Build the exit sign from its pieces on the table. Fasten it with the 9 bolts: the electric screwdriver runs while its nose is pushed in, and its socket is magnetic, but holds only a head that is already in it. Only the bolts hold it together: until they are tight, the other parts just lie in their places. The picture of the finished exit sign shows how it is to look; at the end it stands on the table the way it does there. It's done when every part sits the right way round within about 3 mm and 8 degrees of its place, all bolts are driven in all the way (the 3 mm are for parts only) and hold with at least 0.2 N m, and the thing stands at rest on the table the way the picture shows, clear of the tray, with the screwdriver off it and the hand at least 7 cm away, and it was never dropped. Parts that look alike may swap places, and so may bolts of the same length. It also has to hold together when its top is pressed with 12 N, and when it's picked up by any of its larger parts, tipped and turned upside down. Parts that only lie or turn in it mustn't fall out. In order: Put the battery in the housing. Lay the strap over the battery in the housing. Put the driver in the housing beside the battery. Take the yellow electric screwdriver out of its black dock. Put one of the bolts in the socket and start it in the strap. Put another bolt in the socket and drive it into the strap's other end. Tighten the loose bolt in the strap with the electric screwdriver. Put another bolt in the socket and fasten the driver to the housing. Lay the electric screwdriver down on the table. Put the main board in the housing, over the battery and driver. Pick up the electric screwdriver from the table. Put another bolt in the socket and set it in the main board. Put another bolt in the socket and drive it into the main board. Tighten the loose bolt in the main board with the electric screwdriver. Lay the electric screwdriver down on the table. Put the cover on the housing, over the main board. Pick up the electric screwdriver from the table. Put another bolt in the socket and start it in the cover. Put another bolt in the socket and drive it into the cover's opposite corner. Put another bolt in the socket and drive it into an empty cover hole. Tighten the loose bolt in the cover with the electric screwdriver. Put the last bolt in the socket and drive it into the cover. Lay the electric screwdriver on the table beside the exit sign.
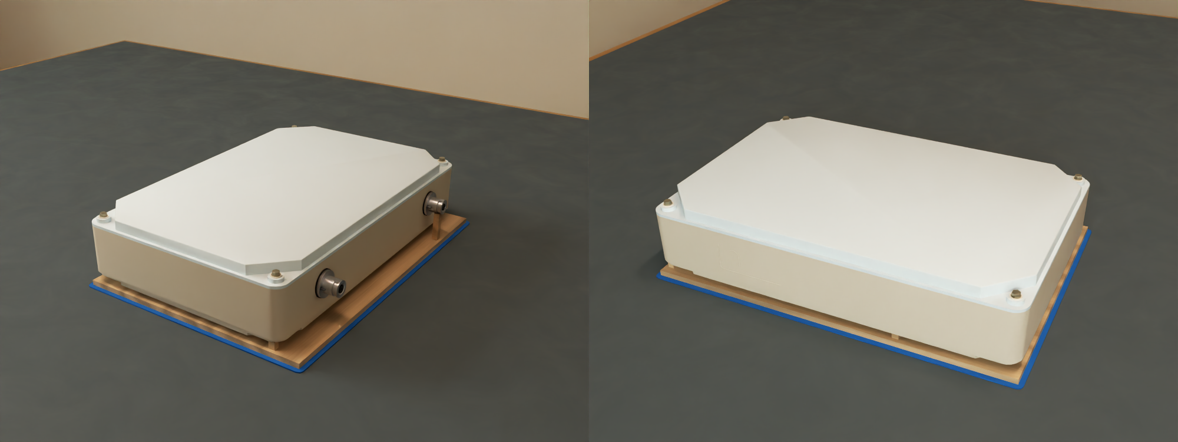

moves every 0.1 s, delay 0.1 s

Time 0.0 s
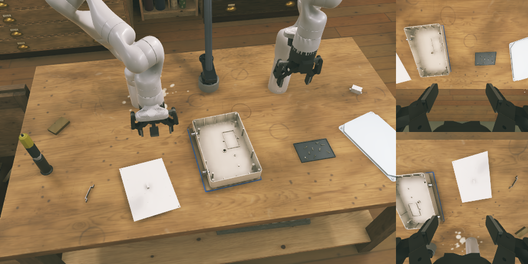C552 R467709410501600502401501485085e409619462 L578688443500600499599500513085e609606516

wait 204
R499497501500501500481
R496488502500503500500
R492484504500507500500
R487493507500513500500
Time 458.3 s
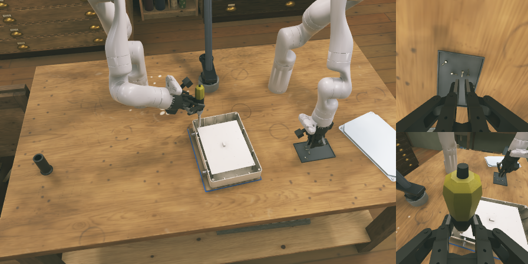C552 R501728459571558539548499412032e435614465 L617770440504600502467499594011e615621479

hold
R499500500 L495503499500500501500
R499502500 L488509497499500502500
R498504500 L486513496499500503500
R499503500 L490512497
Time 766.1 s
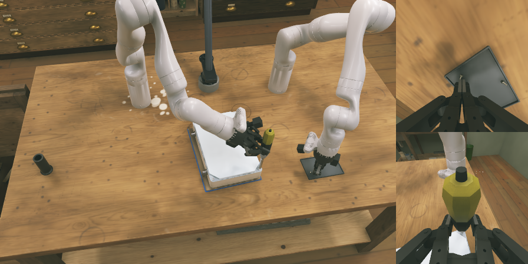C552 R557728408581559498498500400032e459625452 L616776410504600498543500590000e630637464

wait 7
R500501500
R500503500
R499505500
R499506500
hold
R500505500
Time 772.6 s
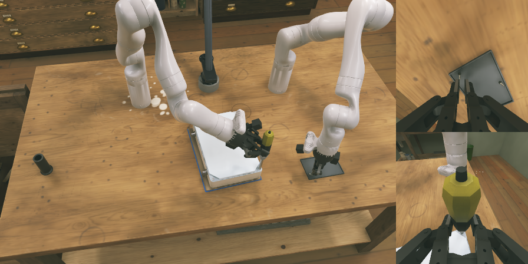C552 R557730408581558499498500400032e459626451 L614773409504600499535499594010e628636464

L500508498
L499505500500499500500
L500503500
L500503500
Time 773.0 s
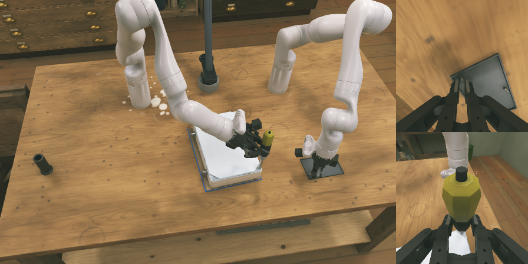C552 R557730408581558499498500400032e459626451 L614776409504600499531499595010e627638462

hold
L500503501500500500490
hold
hold
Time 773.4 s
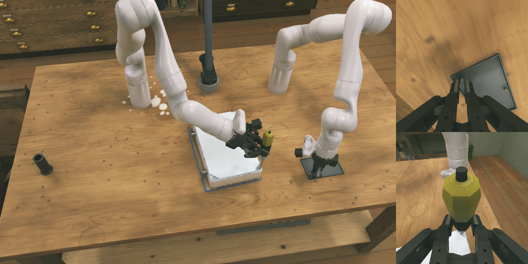C552 R557730408581558499498500400032e459626451 L614776409504600499530500595010e627638462

hold
hold
hold
hold
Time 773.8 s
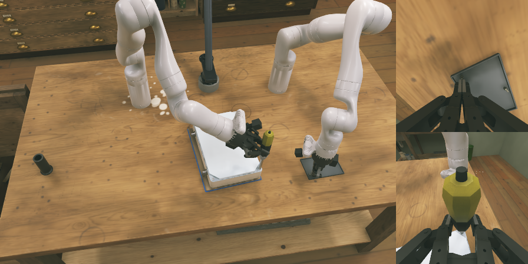C552 R557730408581558499498500400032e459626451 L614776408504600499530500595000e627638462

hold
hold
hold
hold
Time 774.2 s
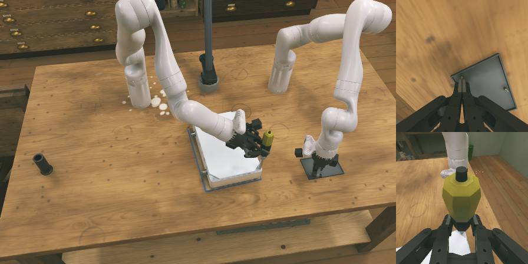C552 R557730408581558499498500400032e459626451 L614776408504600499530500595000e627638462

hold
hold
hold
hold
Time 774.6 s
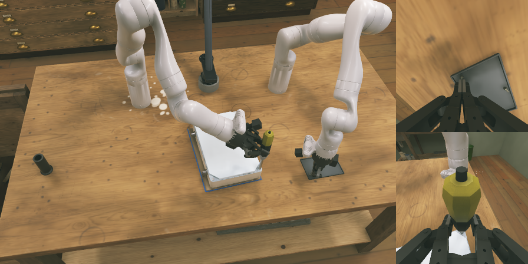C552 R557730408581558499498500400032e459626451 L614776408504600499530500595000e627638462

hold
hold
L500504501500500500514
L500504501500500500507
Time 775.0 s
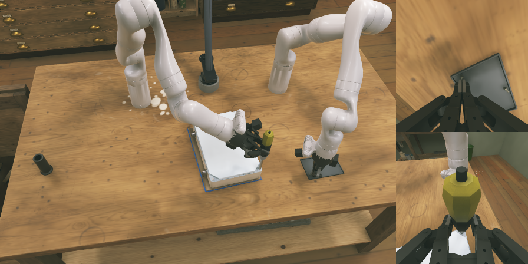C552 R557730408581558499498500400032e459626451 L614776408504600499530500595000e627638462

hold
hold
L500503502
hold
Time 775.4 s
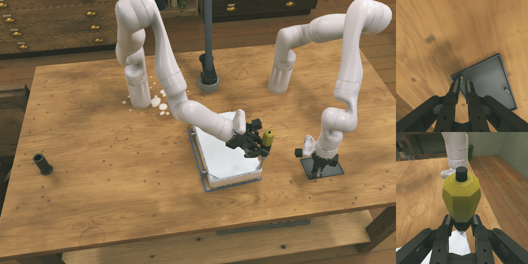C552 R557730408581558498498500400032e459626451 L614776408504600499530500595012e627638462

L500500501
L500492501
L501483502501503500500
L503477503500508500500
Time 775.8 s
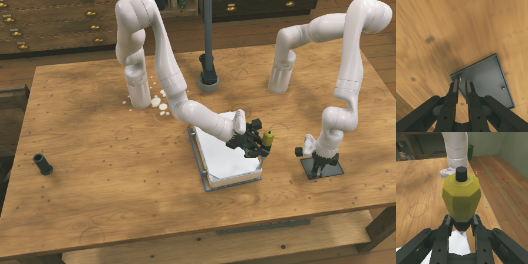C552 R557730408581558499498500400032e459626451 L614774409504600499531500595013e627637463

L505484505500511500500
L504497504500509500500
L501506502501505500500
L500506501
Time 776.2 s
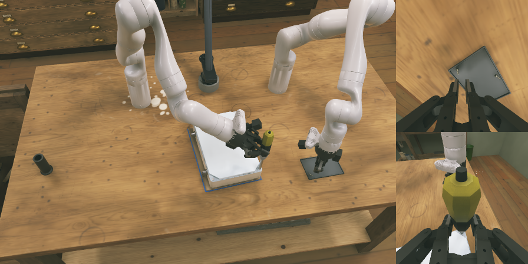C552 R557730408581558499498500400032e459626451 L615769410504600498543500590013e629634467

L500502500
hold
hold
hold
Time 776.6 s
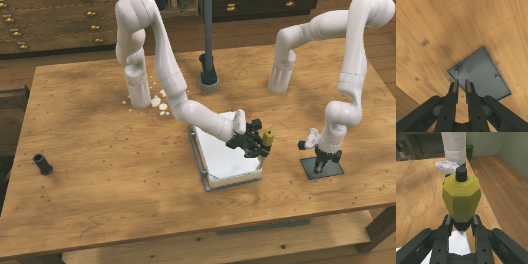C552 R557730408581558498498500400032e459626451 L615770411504600499543499590013e630635466

hold
hold
hold
hold
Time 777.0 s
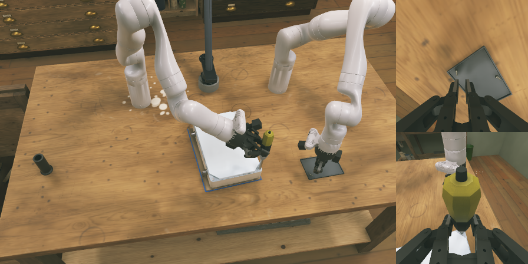C552 R557730408581558498498500400032e459626451 L615770411504600499543499590013e630635466

hold
hold
hold
hold
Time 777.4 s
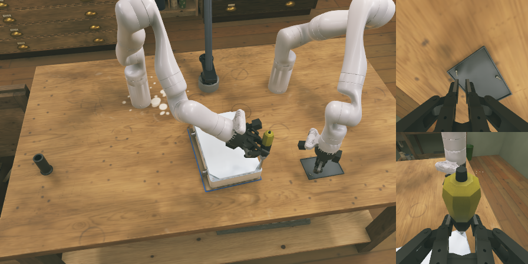C552 R557730408581558498498500400032e459626451 L615770411504600499543499590013e630635466

hold
hold
hold
L500501500500499500496
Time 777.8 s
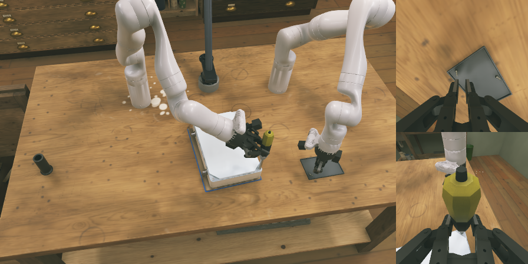C552 R557730408581558498498500400032e459626451 L615770411504600499543499590013e630635466

L498505497500496500500
L496510494500493500500
L496512494500493500500
L497511496499495500500
